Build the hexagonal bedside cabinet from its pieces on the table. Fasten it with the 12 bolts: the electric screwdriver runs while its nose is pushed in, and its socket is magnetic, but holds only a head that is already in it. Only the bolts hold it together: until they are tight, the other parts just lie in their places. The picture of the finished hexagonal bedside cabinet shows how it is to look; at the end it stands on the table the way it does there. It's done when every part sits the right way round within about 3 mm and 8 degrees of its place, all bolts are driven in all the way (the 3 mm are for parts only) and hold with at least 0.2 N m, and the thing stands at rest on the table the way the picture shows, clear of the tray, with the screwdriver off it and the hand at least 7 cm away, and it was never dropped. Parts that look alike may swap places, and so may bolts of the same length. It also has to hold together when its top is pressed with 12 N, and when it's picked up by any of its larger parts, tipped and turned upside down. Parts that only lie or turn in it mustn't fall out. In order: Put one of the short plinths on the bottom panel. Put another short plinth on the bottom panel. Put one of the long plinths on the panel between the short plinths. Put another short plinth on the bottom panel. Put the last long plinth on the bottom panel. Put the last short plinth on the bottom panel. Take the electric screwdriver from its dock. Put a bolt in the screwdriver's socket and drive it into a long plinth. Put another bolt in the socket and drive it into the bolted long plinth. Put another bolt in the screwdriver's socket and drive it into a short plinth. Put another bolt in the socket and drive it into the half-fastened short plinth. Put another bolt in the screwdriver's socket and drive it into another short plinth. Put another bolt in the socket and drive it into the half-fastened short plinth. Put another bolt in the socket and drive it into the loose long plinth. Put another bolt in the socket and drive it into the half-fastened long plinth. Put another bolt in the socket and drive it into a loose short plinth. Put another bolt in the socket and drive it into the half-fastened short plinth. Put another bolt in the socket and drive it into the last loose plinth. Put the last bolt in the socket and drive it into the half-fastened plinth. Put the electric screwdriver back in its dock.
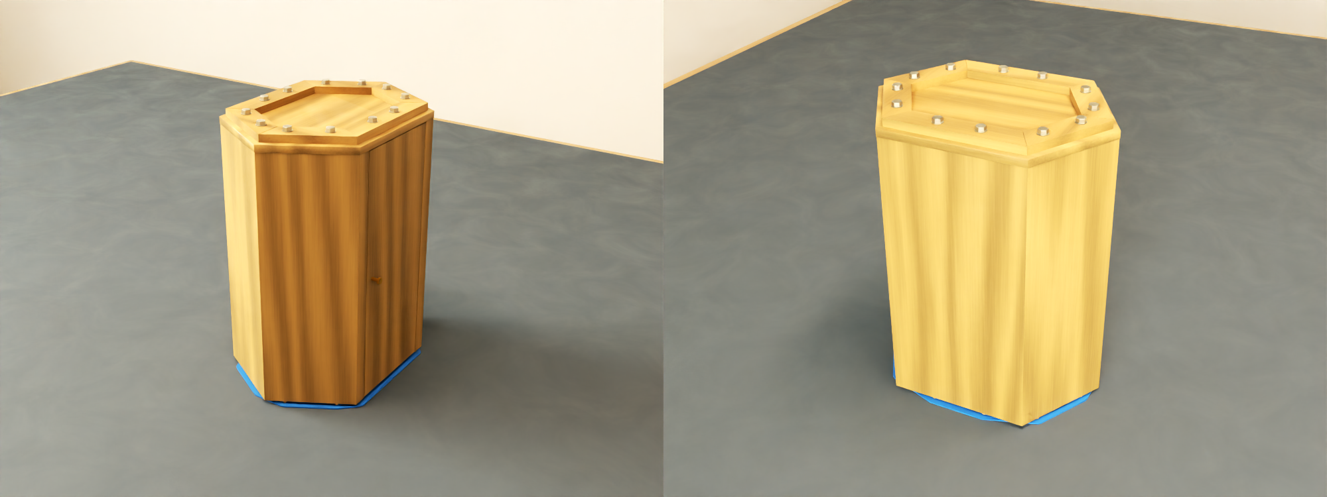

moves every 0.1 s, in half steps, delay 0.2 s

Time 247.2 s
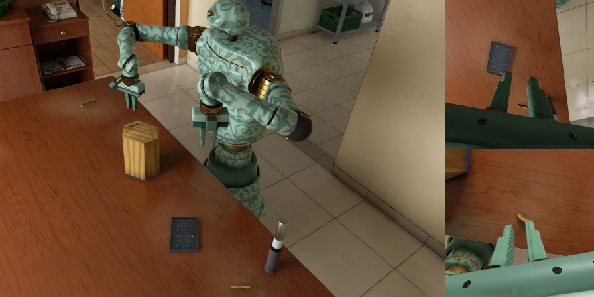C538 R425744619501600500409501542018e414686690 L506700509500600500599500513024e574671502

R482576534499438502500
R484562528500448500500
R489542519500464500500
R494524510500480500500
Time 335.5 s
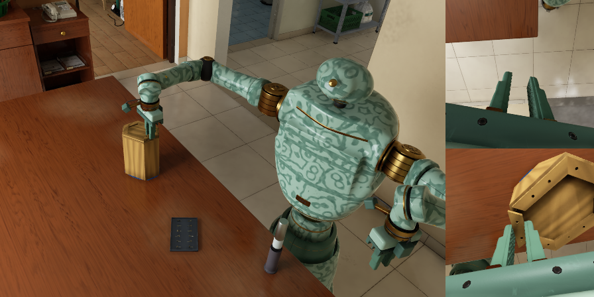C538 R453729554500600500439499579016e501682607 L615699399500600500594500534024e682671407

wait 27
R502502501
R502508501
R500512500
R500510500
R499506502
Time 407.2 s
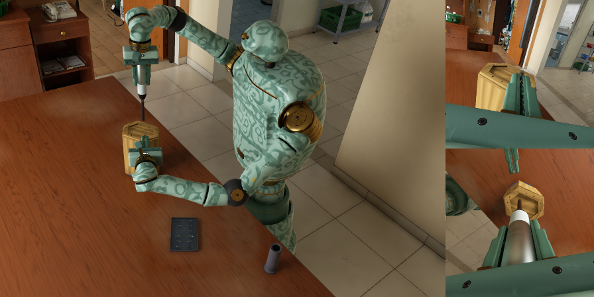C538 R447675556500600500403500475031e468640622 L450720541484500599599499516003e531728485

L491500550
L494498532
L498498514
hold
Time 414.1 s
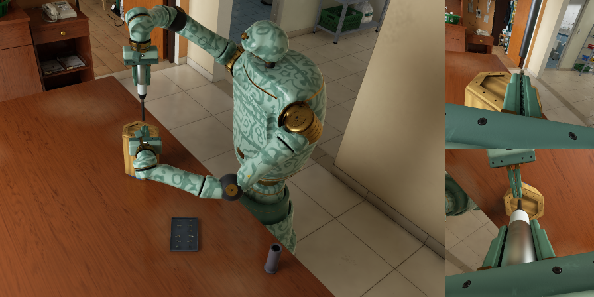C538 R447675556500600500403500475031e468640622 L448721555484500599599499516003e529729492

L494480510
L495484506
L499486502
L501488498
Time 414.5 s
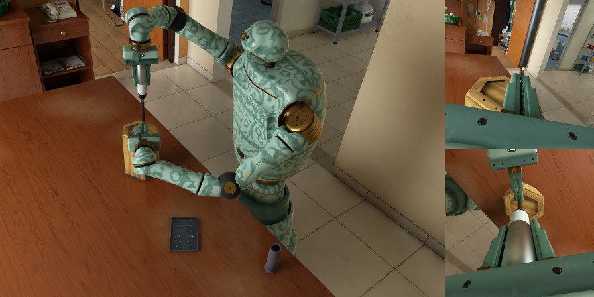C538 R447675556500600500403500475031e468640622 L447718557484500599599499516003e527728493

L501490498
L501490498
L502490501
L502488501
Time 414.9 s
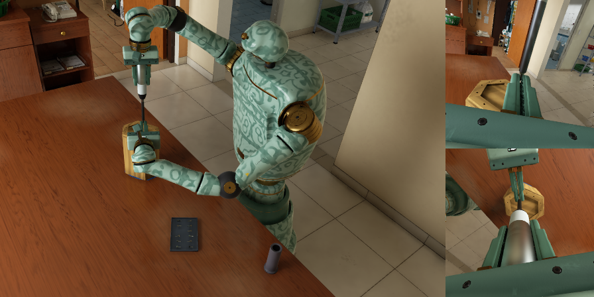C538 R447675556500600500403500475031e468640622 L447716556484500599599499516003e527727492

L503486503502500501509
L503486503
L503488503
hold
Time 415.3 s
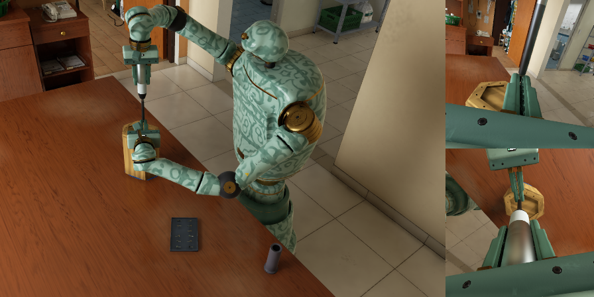C538 R447674556500600500403500475031e468640622 L447715557483500599599499517003e526727492

L502496501
L503500500
L503502500
L503502500500500500500
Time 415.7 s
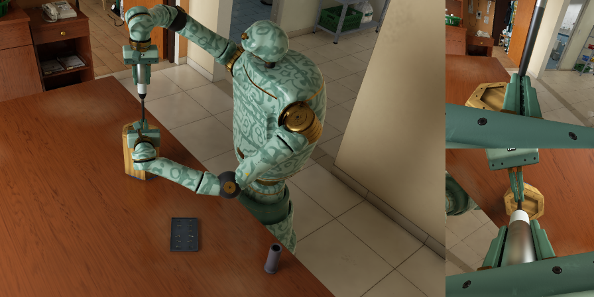C538 R447674556500600501403500475031e469640622 L447714557483500599599499517003e526727492

hold
L502500501
hold
hold
hold
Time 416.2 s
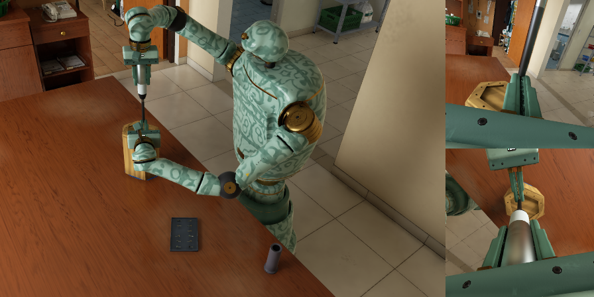C538 R447675556500600500403500475031e468640622 L447715557483500599599499517003e527727492

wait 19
L502498501500500500515
L502498501500500500511
hold
hold
L502500494
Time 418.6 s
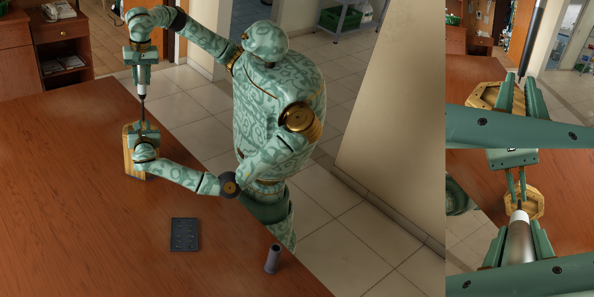C538 R447675556500600500403500475031e468640622 L447715557483500599599499517014e527727492

L505500481
L509498461
L513498435
R500498500 L517504418495500493497
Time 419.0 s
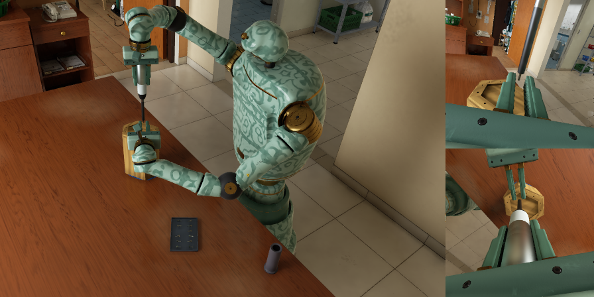C538 R447675556500600500403500475031e468640622 L447715554483500599599499517014e527727491

R498502499 L523518420486498480496
R491510498 L530534431476494469500e532492446
R480520499 L535546443468492457500
R474526499 L538554451463490451500
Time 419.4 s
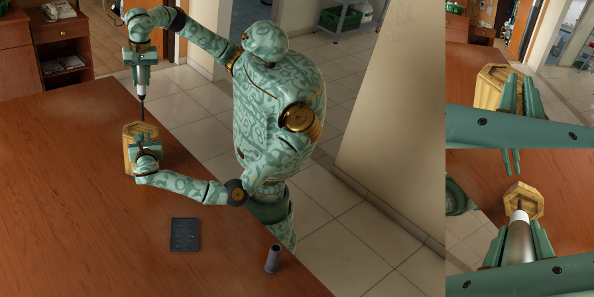C538 R446676556500600500403500475031e468641622 L451718538482509598598491518010e531725482

R479528500 L542554454462488449500
R487526500 L543552452460484451500
R496524499 L540550450459480452500
R500518500 L538550451461476454500
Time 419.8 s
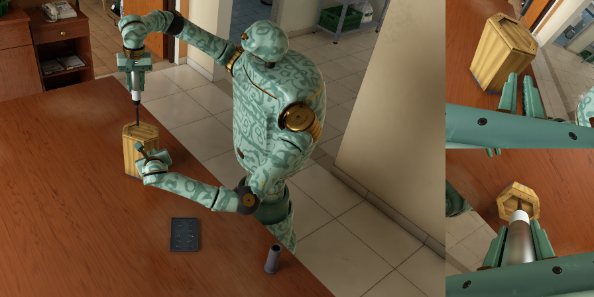C538 R441682556500600500403500475031e466644621 L460729527483540590587464533010e539722470

R502510501 L540552453461474456500
L542550454460470458500
L544548454458468462500
L543546452459466465500
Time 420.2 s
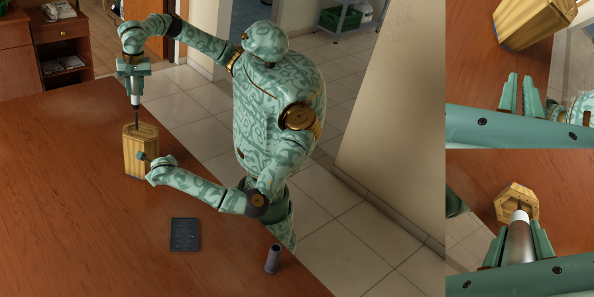C538 R441686555500600500403500475031e465647622 L468740517486569571564452559010e544716462

L541548448457462467500e514484483
L540546447458460470500
L541542448457458474500
L541540448456458478500
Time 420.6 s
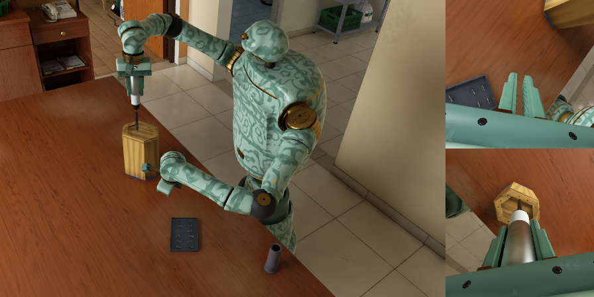C538 R441685555500600500403500475031e465647622 L477750506491589544533461586010e548711457

L540542450457458482500
L536546457463462485500
L529550469471470488500
L520554483480482493500
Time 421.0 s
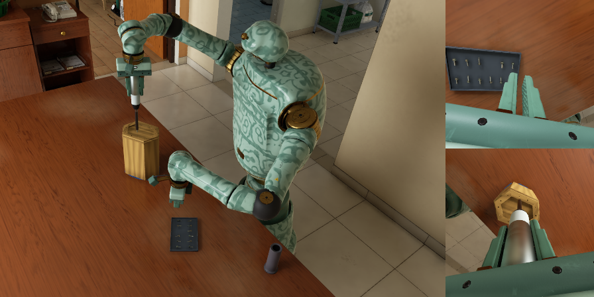C538 R441685555500600500403500475031e465647622 L485760495496599513500487599010e551708454

R502496501 L512556492488492495500
L507548498
L503534500
L502522501
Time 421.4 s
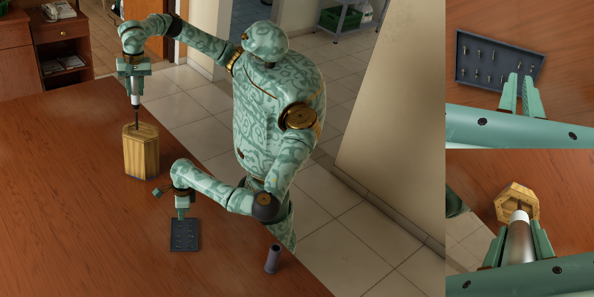C538 R441685555500600500403500475031e465647622 L488771492501600500488500599010e551711455

hold
hold
hold
hold
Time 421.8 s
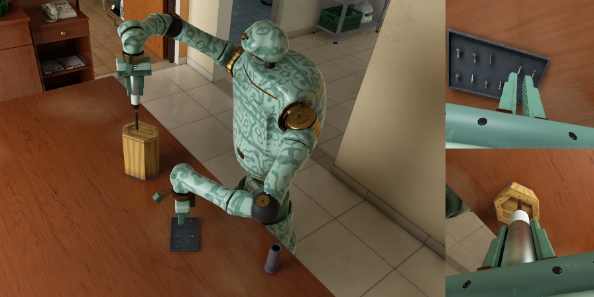C538 R441685555500600500403500475031e465647622 L488775492501600500488500599010e551713457

hold
hold
hold
hold
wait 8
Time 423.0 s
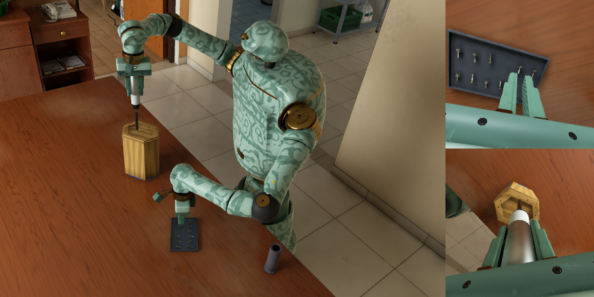C538 R441685555500600500403500475031e465647622 L488775492501600500488500599010e551713456

hold
hold
hold
hold
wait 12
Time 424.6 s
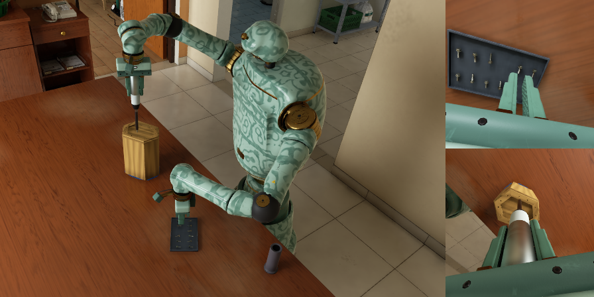C538 R441685555500600500403500475031e465647622 L488775492501600500488500599010e551713456

hold
hold
hold
hold
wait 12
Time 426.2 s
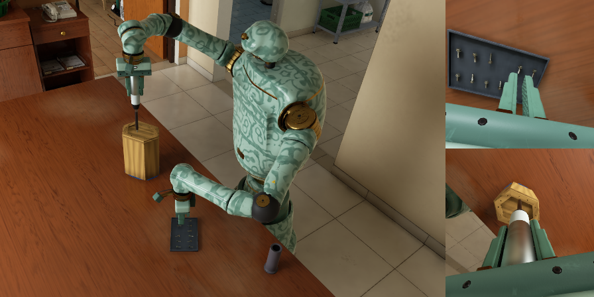C538 R441685555500600500403500475031e465647622 L488775492501600500488500599010e551713456

hold
hold
hold
hold
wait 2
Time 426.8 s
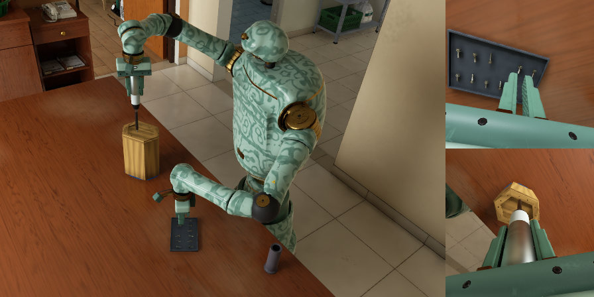C538 R441685555500600500403500475031e465647622 L488775492501600500488500599010e551713456

hold
hold
hold
hold
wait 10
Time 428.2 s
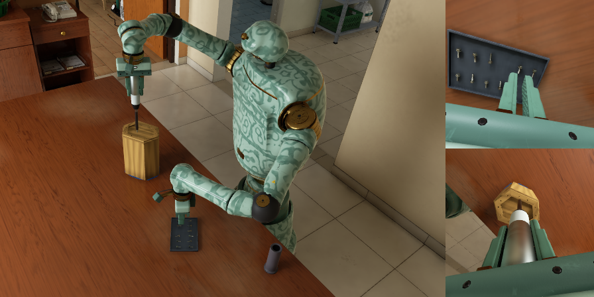C538 R441685555500600500403500475031e465647622 L488775492501600500488500599010e551713456

hold
hold
hold
hold
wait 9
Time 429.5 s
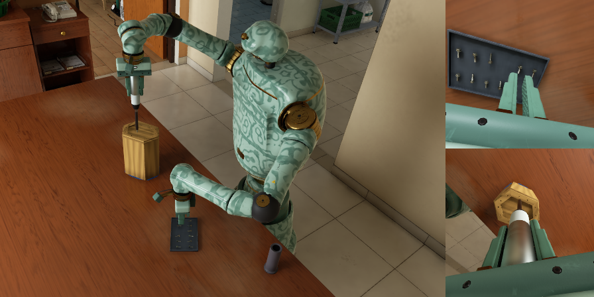C538 R441685555500600500403500475031e465647622 L488775492501600500488500599010e551713456

hold
hold
hold
hold
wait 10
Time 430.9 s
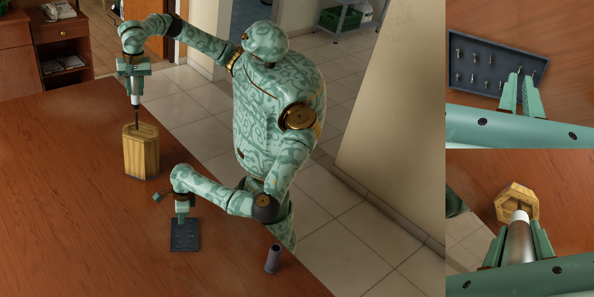C538 R441685555500600500403500475031e465647622 L488775492501600500488500599010e551713456

hold
hold
hold
hold
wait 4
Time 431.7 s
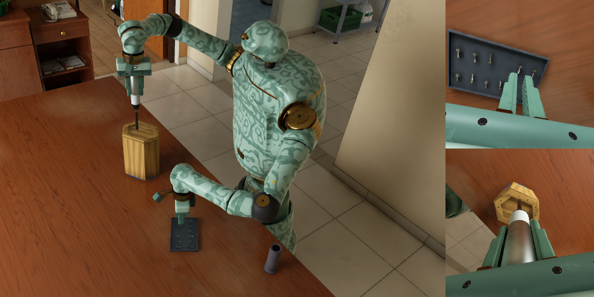C538 R441685555500600500403500475031e465647622 L488775492501600500488500599010e551713456

hold
hold
hold
hold
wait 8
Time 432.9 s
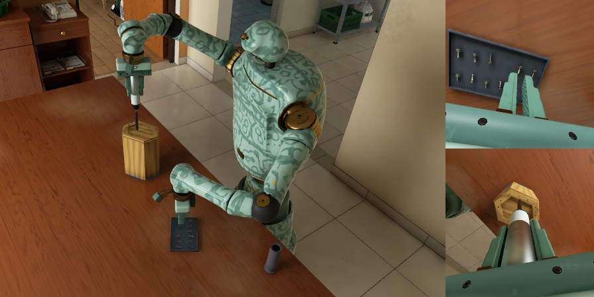C538 R441685555500600500403500475031e465647622 L488775492501600500488500599010e551713456

R503500500 L502502501
R501510498 L502512501
R501518496 L501520498
R500518497 L501518498
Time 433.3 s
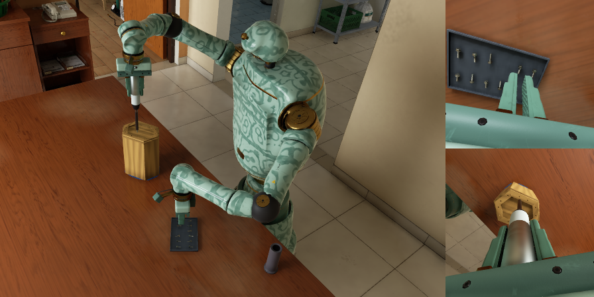C538 R441686555500600500403500475031e465647622 L488776492501600500488500599010e551713457

R501512498 L503514500
R503508500 L502510501
R503506500 L500508500
R502506501 L501508498
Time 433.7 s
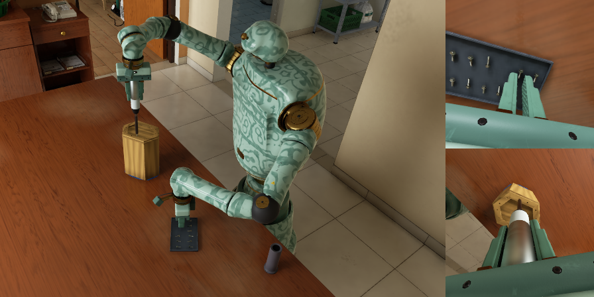C538 R441690555500600500403500475031e464649622 L489780492501600500488500599010e551715457

R502506501 L501508498
R503506500
R503504500
hold
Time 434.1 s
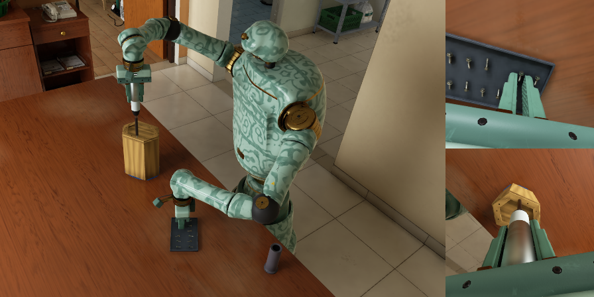C538 R441691555500600500403500475031e463650622 L489781491501600500488500599010e551716458

R500504500500500497500
hold
R503502500 L501502498500500500497
R503502500
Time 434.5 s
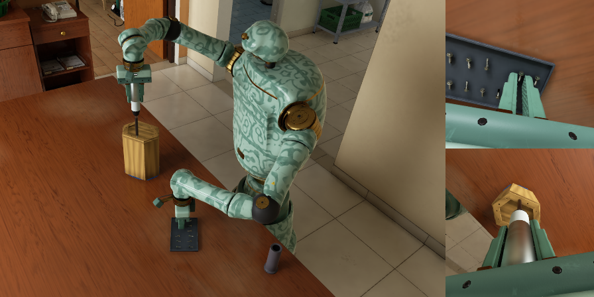C538 R441692555500600500403500475031e463650622 L489781491500600500488500599010e551716458

hold
L502502501500500500497
hold
hold
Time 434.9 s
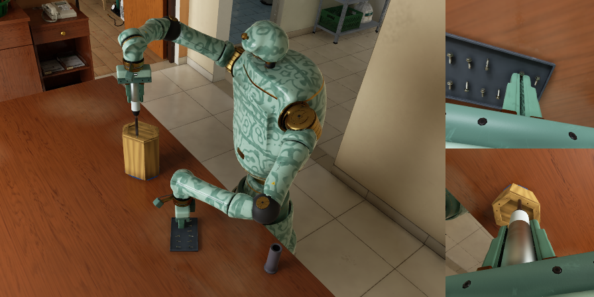C538 R441692555500600500403500475031e463650622 L489781491500600500488500599003e552716458

L503502500500500500509
hold
hold
L500502500
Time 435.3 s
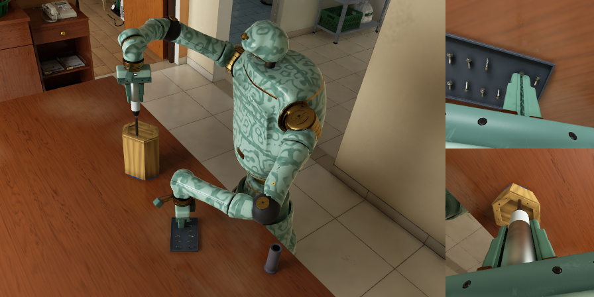C538 R441692555500600500403500475031e463650622 L489781491500600500488500599002e552716458

hold
hold
hold
hold
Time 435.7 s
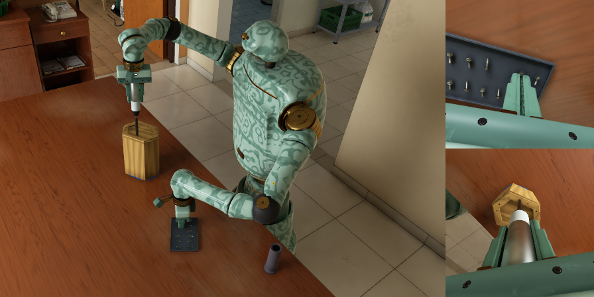C538 R441692554500600500403500475031e463650622 L489781491500600500488500599003e552716458

hold
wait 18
R503502500
R504500501
R504498501
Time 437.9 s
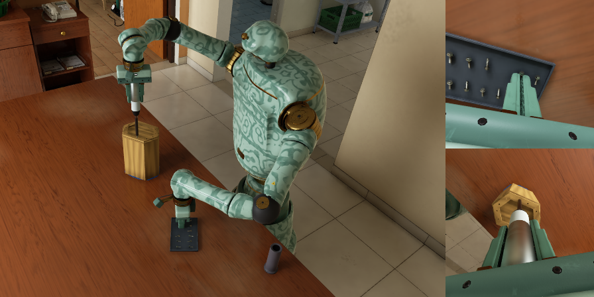C538 R441692554500600500403500475031e463650622 L489781491500600500488500599003e552716458

R504498501
hold
R504498501
hold
